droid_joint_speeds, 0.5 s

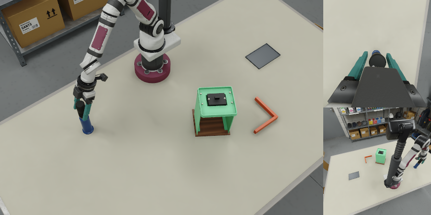R joints 74 21 115 -21 28 21, 98 -423 908, 0 -36 -93, -100 0 0, 56. Camera 899 -643 2135, -43 33 -84, 61 79 0

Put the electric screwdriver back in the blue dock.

[-0.04, -0.37, 0.01, 0.00, 0.42, -0.21, 0.29]
